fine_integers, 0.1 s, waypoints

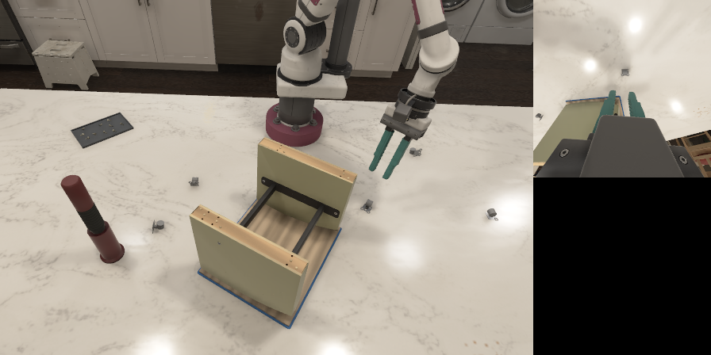R 290 166 121, 20 -19 -96, 69 73 0, 23. Camera 796 -96 610, -69 2 -72, -1 100 4
29024,16592,12101,10651,26780,-1460,2300

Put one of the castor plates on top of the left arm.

29018,17091,8101,9261,27371,-1194,2300
